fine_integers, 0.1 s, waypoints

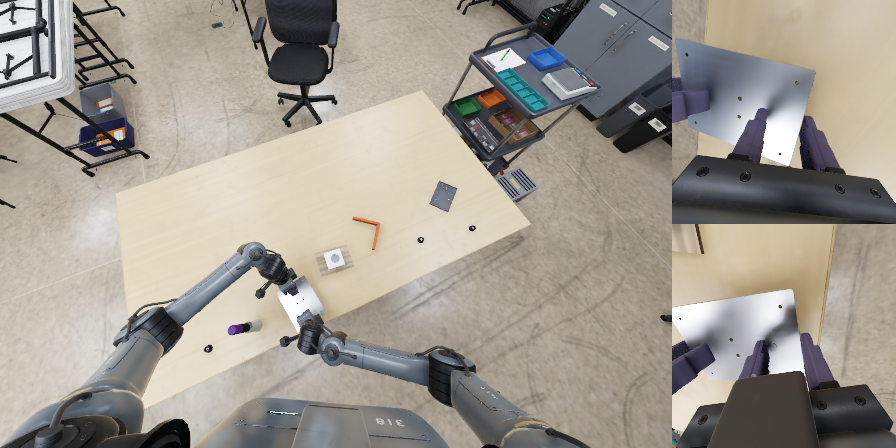R 183 102 69, 22 15 -96, -76 -59 -26, 42. L 291 184 75, -20 -16 -97, 77 59 -25, 41. Base. Camera 216 4 994, 36 2 -93, 7 -100 0
18260,10185,6868,-26020,12847,-1897,4161,29099,18412,7513,-13304,-27029,3475,4124,0,0,0

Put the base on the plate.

19251,11010,7385,-25620,12748,-2000,3568,28111,17600,7465,-13223,-26819,4014,3601,634,2094,-797
